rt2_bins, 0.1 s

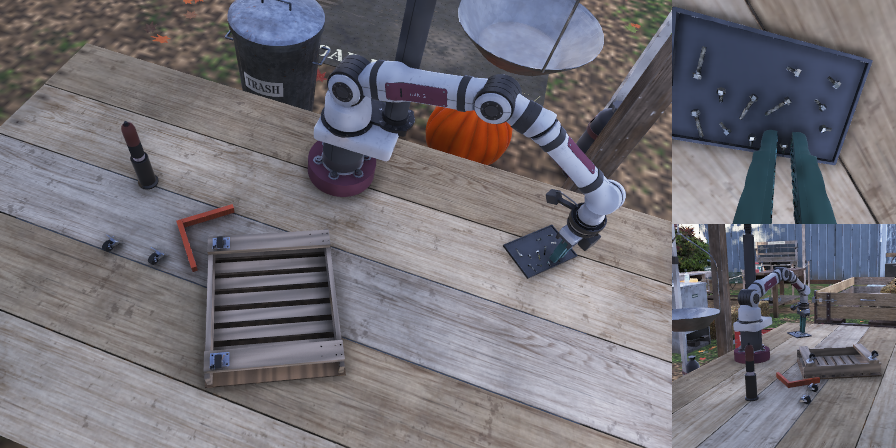R 59 552 21, -9 6 -99, -80 59 11, 11. Camera 806 200 986, -54 -13 -83, -33 94 7

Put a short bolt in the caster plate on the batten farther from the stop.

0 128 128 127 128 128 128 221
